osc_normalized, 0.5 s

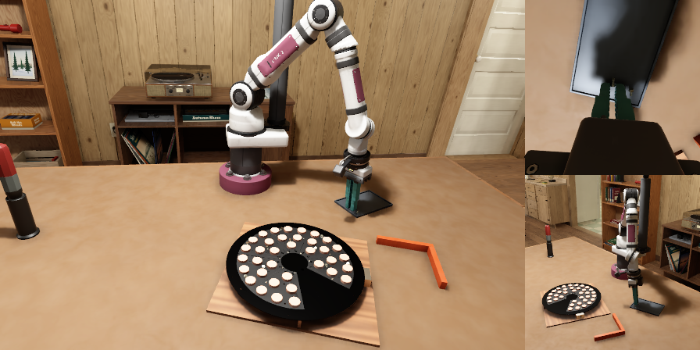R 190 288 16, -6 10 -99, 86 51 0, 6. Camera 951 -117 520, -88 16 -46, 16 99 4

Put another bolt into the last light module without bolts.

[0.063, -0.070, 0.170, -0.070, 0.010, 0.016, 0.99]
